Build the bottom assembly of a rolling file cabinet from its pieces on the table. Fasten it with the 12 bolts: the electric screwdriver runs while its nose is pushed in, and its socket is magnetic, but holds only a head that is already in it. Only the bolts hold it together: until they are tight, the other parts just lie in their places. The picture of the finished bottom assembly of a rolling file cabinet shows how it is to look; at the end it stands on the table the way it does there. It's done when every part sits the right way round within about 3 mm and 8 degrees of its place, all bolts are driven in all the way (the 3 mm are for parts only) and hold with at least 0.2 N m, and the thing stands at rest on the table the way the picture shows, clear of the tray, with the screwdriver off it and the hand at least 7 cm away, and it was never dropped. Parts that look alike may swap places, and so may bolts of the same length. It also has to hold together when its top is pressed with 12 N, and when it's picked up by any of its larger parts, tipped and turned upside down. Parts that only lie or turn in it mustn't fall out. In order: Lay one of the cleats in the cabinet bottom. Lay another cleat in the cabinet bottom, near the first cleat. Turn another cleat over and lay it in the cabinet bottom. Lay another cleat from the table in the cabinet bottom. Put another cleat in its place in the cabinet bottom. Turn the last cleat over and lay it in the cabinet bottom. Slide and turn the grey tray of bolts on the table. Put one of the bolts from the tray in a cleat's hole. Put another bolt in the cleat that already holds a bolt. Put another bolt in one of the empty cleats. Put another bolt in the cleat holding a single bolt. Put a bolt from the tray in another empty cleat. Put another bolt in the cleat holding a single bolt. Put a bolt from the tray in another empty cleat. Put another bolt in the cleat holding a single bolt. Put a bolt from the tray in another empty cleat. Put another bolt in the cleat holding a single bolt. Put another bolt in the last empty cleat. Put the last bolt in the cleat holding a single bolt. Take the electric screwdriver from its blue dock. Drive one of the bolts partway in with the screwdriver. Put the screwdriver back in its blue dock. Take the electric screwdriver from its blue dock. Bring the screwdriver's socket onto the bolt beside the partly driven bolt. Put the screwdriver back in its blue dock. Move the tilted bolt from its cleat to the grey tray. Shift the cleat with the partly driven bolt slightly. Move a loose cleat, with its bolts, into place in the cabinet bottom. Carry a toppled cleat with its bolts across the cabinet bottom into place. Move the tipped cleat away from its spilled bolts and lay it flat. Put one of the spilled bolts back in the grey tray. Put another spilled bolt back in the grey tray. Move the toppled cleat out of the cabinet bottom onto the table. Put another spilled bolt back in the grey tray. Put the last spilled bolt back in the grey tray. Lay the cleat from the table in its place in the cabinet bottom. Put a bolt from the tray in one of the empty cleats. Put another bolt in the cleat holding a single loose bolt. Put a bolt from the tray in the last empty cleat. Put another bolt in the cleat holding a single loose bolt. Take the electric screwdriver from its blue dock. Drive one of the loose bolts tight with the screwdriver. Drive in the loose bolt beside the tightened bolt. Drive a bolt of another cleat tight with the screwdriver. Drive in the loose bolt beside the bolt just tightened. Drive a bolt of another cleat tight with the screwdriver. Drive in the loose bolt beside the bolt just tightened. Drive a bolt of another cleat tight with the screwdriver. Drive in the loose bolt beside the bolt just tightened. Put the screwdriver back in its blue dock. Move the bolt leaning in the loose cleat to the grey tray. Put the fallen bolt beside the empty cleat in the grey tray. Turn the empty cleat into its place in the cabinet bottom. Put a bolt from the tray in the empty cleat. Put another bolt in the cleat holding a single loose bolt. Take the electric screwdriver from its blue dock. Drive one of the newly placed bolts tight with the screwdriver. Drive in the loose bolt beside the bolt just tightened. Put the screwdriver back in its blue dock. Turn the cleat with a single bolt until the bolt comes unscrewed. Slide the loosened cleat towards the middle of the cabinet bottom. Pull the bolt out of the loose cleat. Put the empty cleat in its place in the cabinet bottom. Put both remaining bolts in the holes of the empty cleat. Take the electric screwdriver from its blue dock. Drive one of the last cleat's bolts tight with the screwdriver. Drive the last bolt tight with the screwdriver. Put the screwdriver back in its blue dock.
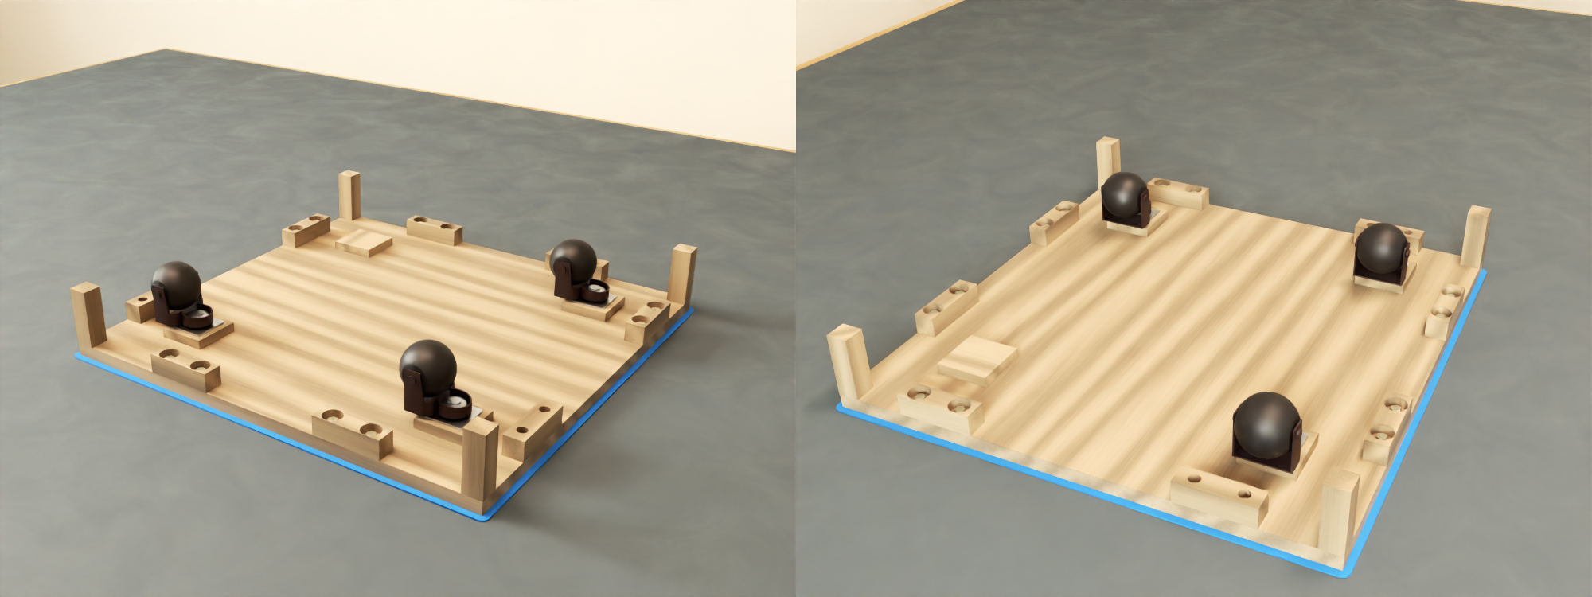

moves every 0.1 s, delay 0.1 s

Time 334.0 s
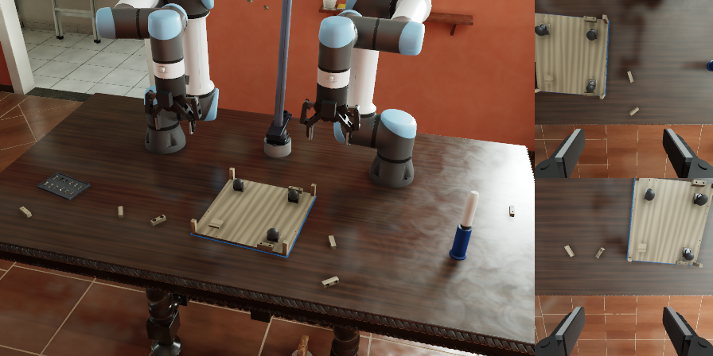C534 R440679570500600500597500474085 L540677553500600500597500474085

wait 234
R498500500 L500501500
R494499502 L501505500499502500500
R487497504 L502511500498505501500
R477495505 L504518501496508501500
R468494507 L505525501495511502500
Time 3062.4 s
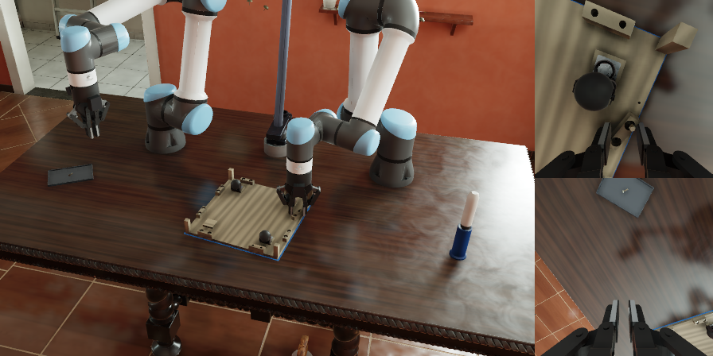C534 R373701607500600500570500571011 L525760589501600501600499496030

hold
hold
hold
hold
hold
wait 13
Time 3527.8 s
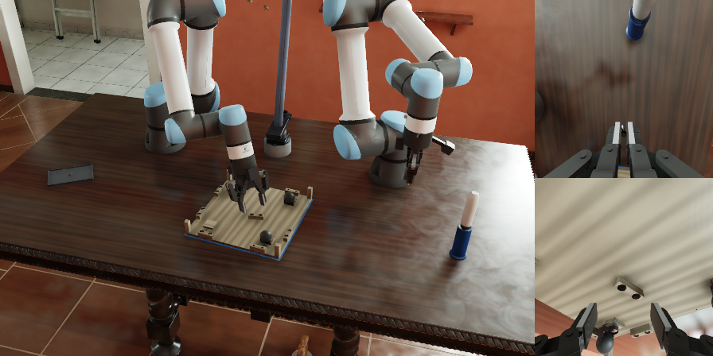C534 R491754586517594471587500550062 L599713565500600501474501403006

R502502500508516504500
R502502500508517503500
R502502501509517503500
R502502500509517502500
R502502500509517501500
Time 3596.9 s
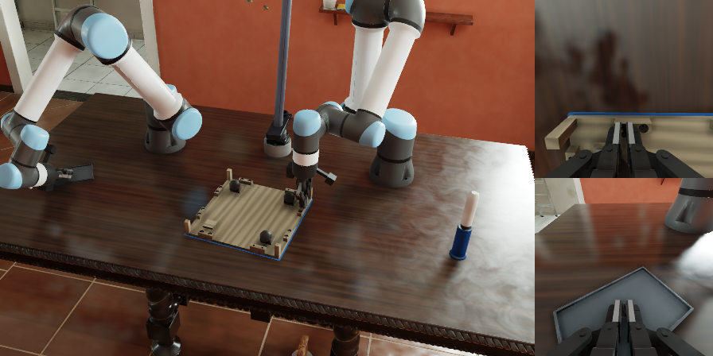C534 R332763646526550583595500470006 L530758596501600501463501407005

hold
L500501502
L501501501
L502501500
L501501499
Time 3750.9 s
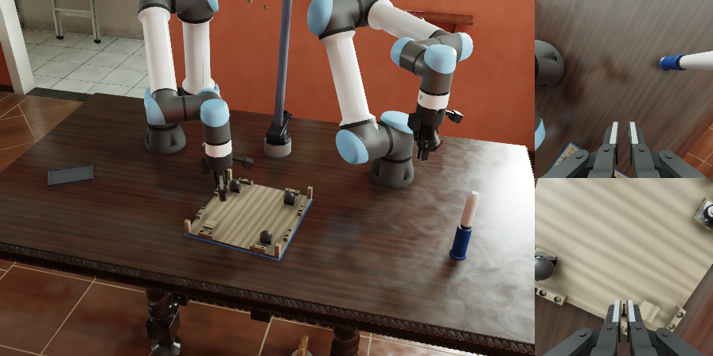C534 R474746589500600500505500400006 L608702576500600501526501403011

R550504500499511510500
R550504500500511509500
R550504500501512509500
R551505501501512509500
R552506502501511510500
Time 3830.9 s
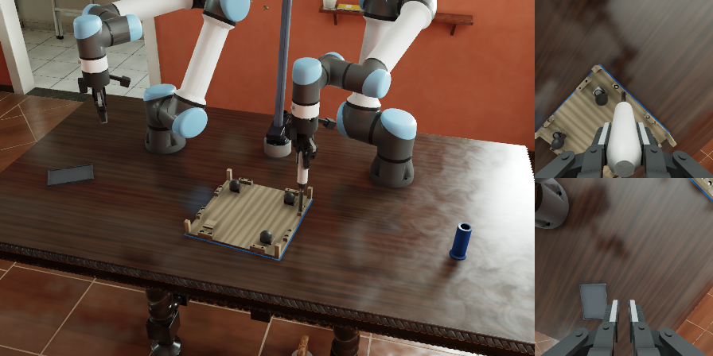C534 R375701631500600499526499403011 L527718591501600500540499408030

L500505500
L500505500
hold
hold
L500503500
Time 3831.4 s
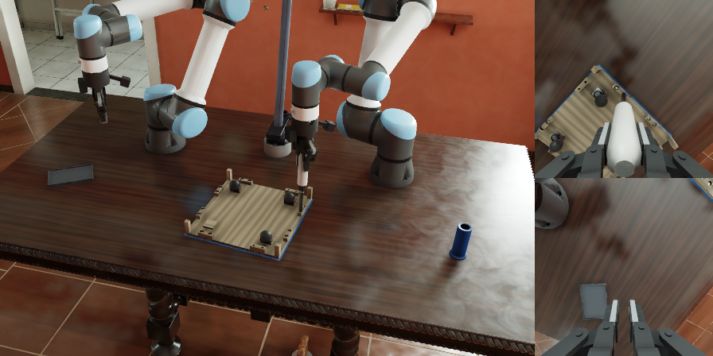C534 R375701631500600499526499403011 L527719591501600500540499408030

L500504501
L501505501
hold
hold
hold
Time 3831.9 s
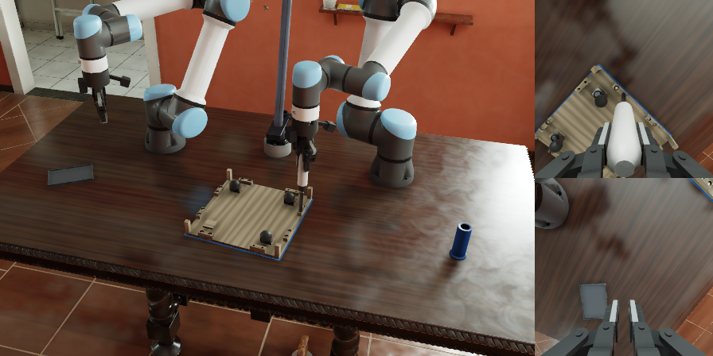C534 R375701631500600499526499403011 L528719591501600499540499408030

L500505501
hold
hold
L501505501
hold
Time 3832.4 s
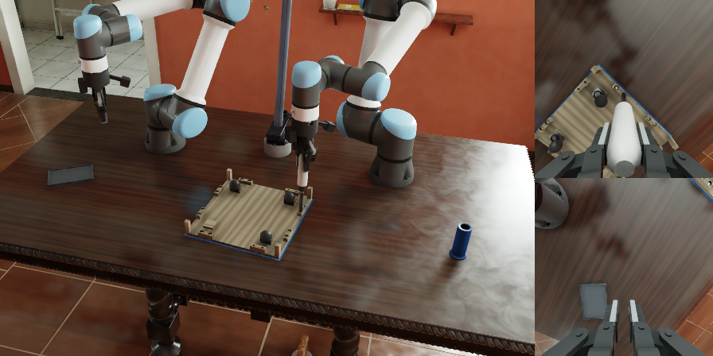C534 R375701631500600499526499403011 L527720591501600499540499408030

L501505501500500500500
hold
hold
hold
L500505501
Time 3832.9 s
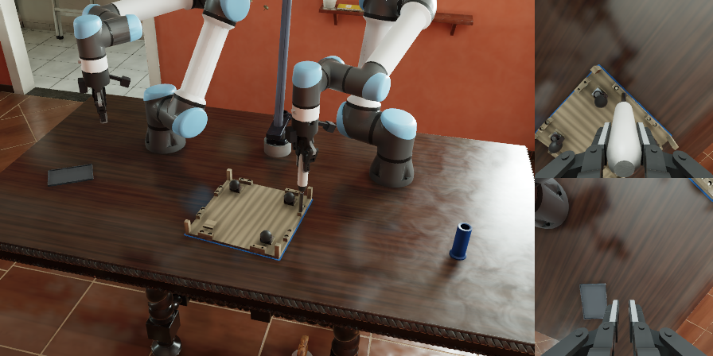C534 R375701631500600499526499403011 L528720591500600499540499408030

hold
hold
L501505500
hold
L501506501
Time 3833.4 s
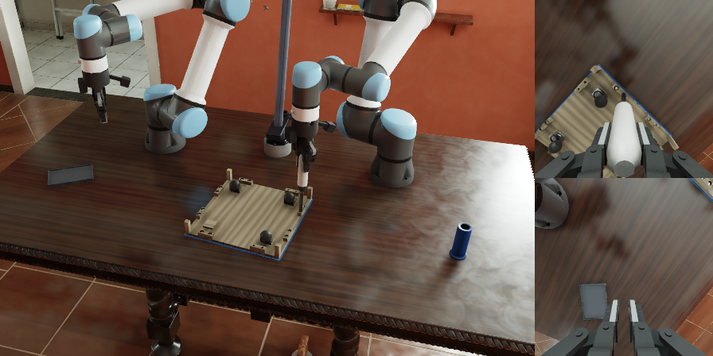C534 R375701631500600499526499403011 L528720591500600499540499408030

L500505501
hold
hold
L501505501
hold
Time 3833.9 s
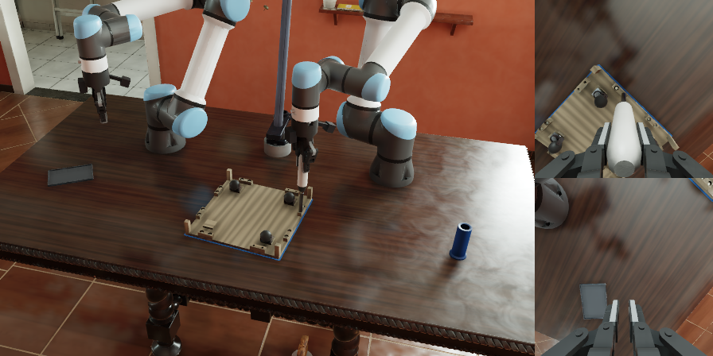C534 R375701631500600499526499403011 L527720591501600499540499408030

hold
hold
L501506501
hold
L501505501
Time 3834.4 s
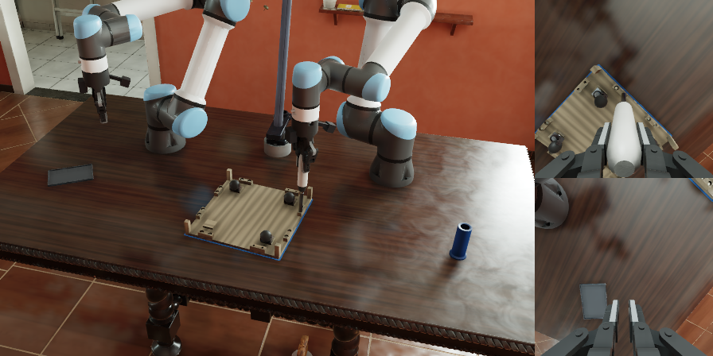C534 R375701631500600499526499403011 L528720591500600499540499408030

hold
hold
hold
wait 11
L500502501
L500498501
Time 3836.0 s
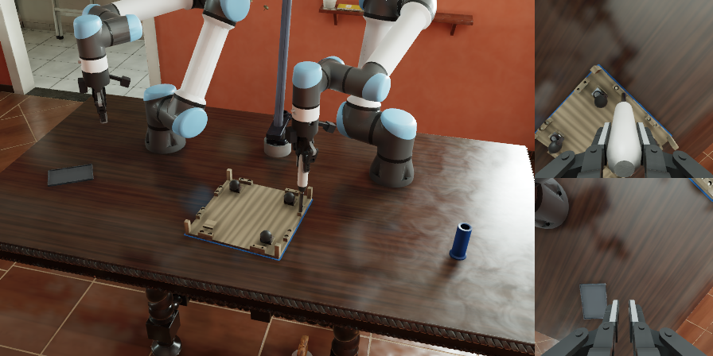C534 R375701631500600499526499403011 L528720591500600499540499408030

L500493501
L501489501
L500486503
L499487505
L498492509501500499500
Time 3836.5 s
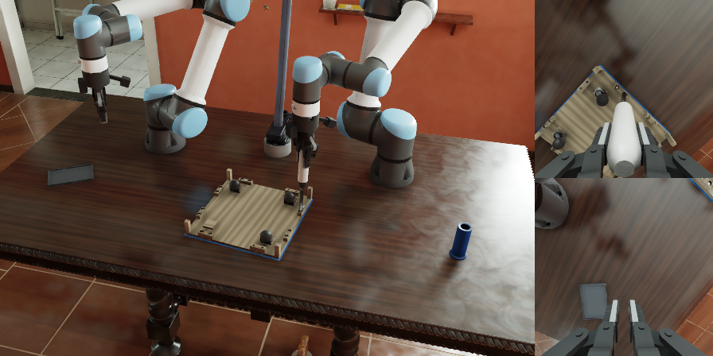C534 R375701631500600499526499403011 L528715592500600499540499408030

L498495512
L499497509
L500498504
hold
hold
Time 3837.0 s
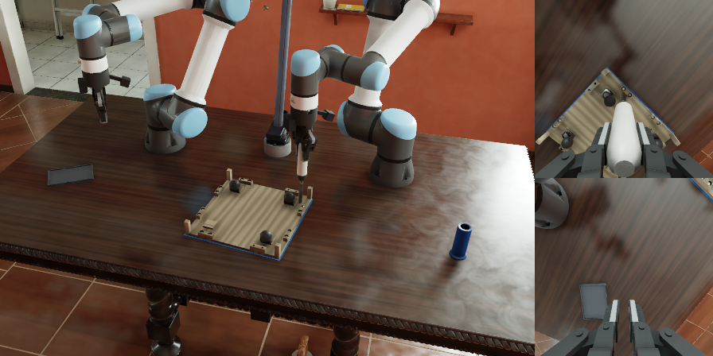C534 R375701631500600499526499403011 L527713596501600500540499408030

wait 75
L501500501
L504502502
L506504502
L506505502
L504504502
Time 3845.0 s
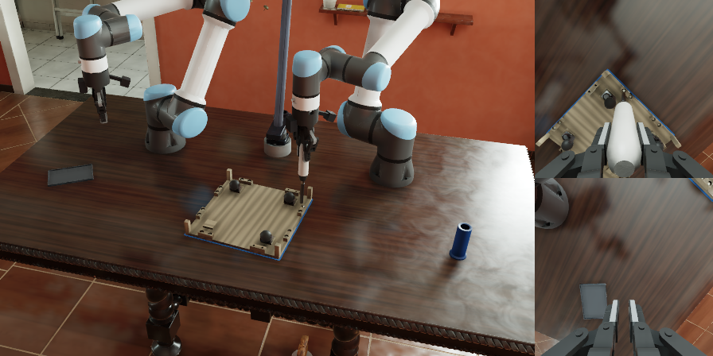C534 R375701631500600499526499403011 L529715597501600500540499408030

L502502500
L501501500
L500501500
hold
hold
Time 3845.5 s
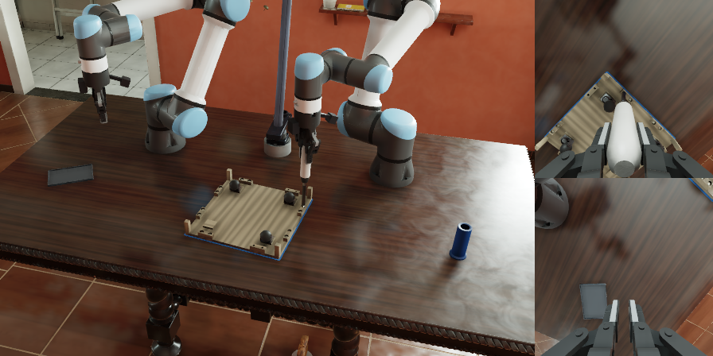C534 R375701631500600499526499403011 L530716597501600500540499408030

hold
hold
hold
hold
hold
hold
L500499499
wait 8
L500500500
L500501500
hold
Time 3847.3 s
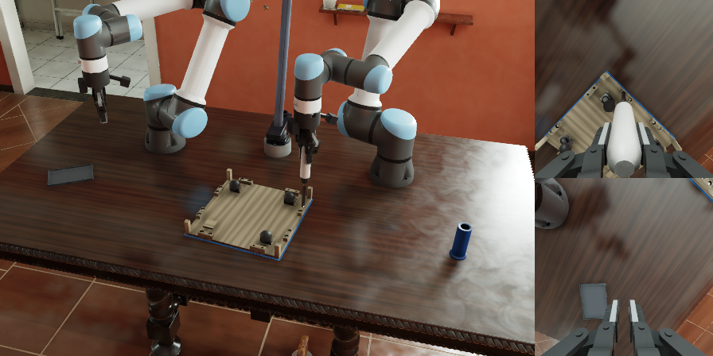C534 R375701631500600499526499403011 L530717597501600500540499408030

L500501500
hold
L500501499
hold
L501500500
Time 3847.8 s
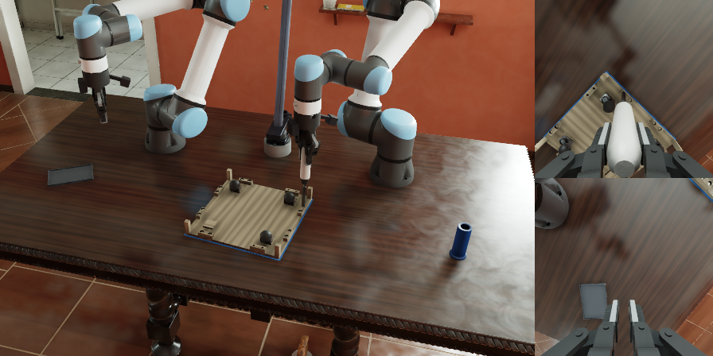C534 R375701631500600499526499403011 L530717597501600500540500408030

hold
hold
L500500500500500499500
hold
hold
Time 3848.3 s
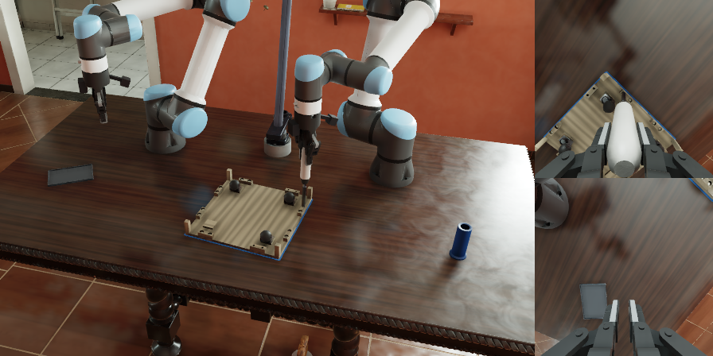C534 R375701631500600499526499403011 L530717597501600500540500408030

hold
hold
hold
hold
hold
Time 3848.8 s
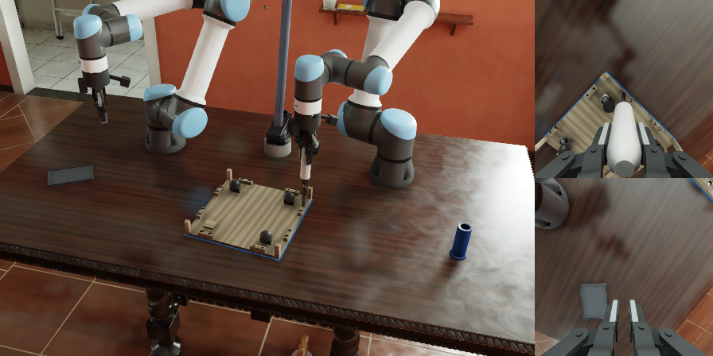C534 R375701631500600499526499403011 L530717597501600500540500408030

hold
hold
hold
hold
hold
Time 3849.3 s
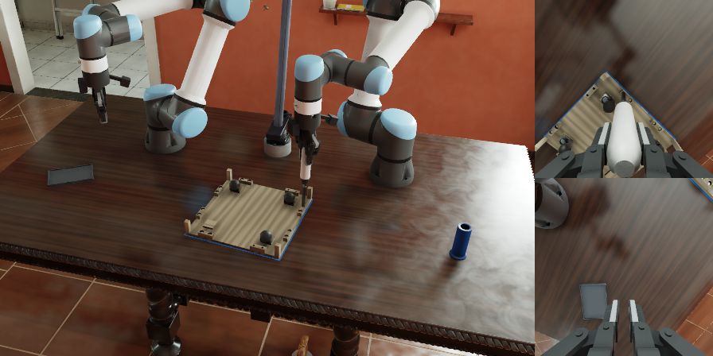C534 R375701631500600499526499403011 L530717597501600500540500408030

hold
hold
hold
hold
hold
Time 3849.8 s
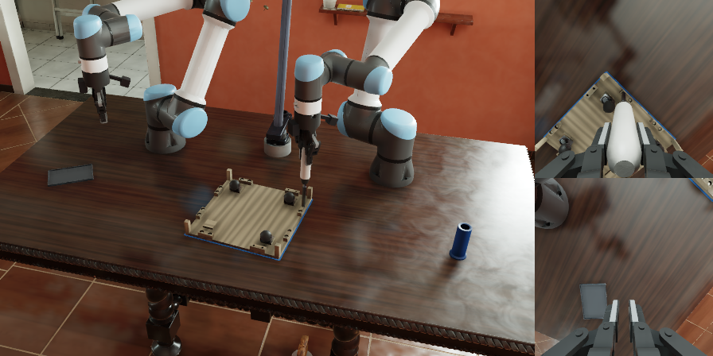C534 R375701631500600499526499403011 L530717597501600500540500408030

hold
hold
hold
hold
hold
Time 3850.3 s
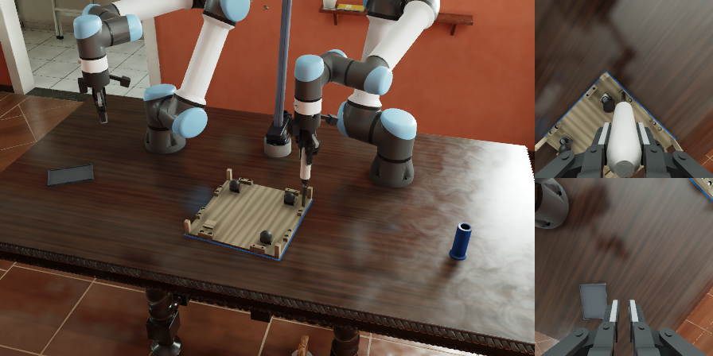C534 R375701631500600499526499403011 L530717597501600500540500408030

hold
hold
hold
hold
hold
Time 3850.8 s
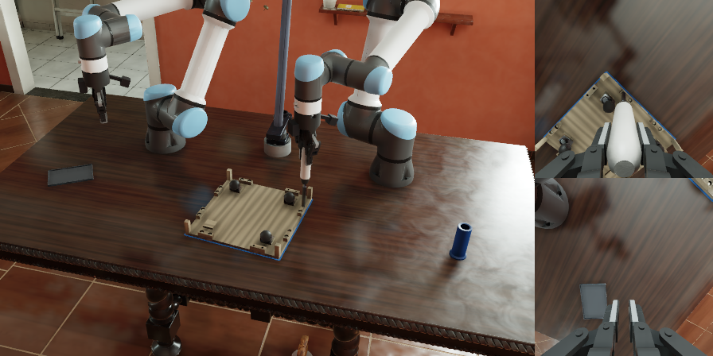C534 R375701631500600499526499403011 L530717597501600500540500408030

hold
hold
hold
hold
hold
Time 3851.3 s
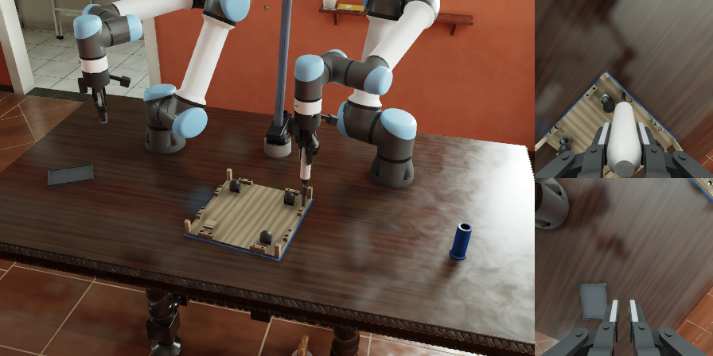C534 R375701631500600499526499403011 L530717597501600500540500408030

hold
hold
hold
hold
hold
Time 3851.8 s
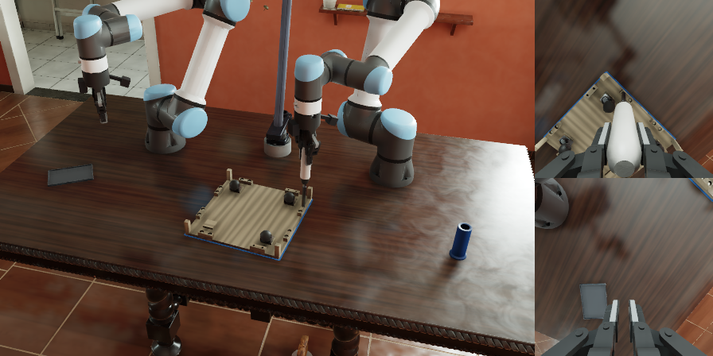C534 R375701631500600499526499403011 L530717597501600500540500408030

hold
hold
hold
hold
hold
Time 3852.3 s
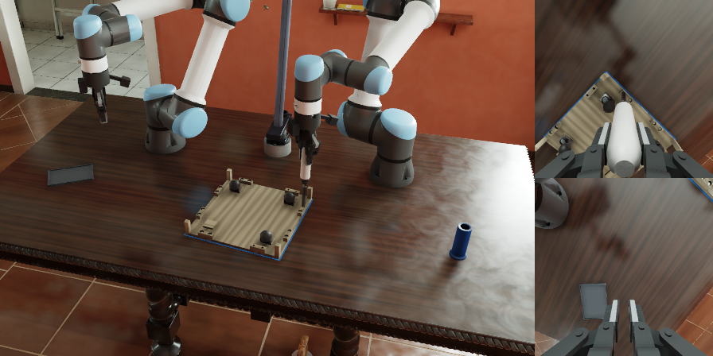C534 R375701631500600499526499403011 L530717597501600500540500408030

hold
hold
hold
hold
hold
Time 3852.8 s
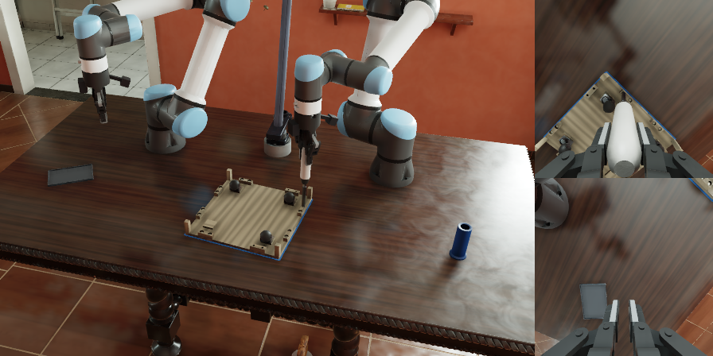C534 R375701631500600499526499403011 L530717597501600500540500408030

hold
hold
hold
hold
hold
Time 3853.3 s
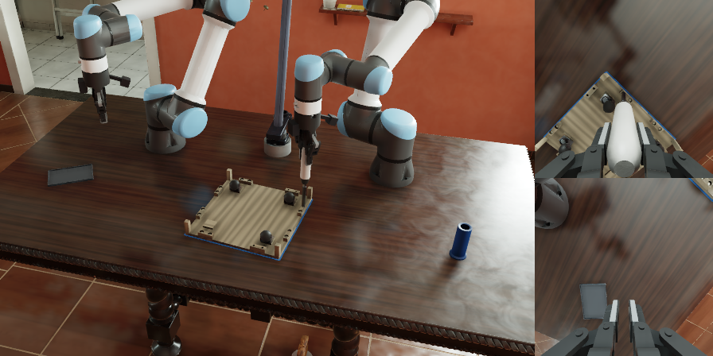C534 R375701631500600499526499403011 L530717597501600500540500408030

L500502500
L500505500
L500507501
hold
hold
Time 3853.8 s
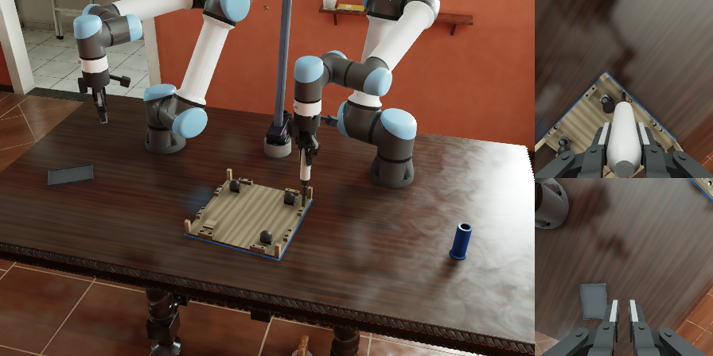C534 R375701631500600499526499403011 L530718597502600500540499408030

hold
L501504500
hold
L501504501
L500505501
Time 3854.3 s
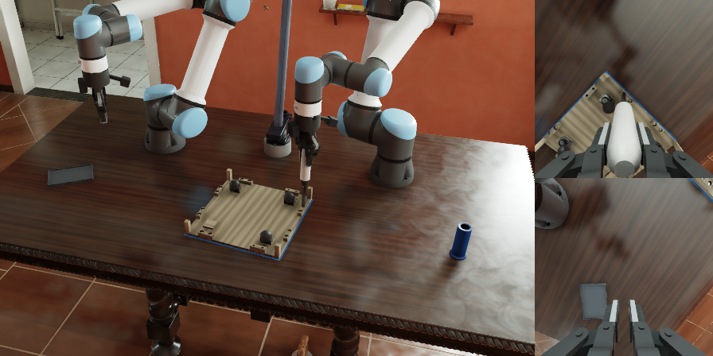C534 R375701631500600499526499403011 L530719597501600500540499408030

hold
hold
hold
L501505500
hold
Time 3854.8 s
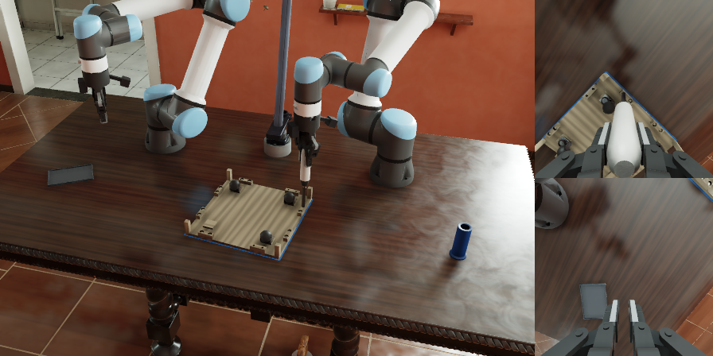C534 R375701631500600499526499403011 L530719597501600500540499408030

L501505501
hold
hold
hold
L501505500
